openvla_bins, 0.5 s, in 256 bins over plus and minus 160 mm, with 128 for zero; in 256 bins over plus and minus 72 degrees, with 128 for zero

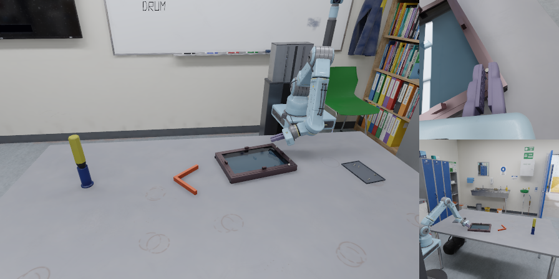R 313 -4 1240, -91 32 25, 7 -49 87, 6. Base. Camera 1414, 0 -88 -48

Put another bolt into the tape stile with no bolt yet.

118 136 134 128 128 128 0 128 128 128
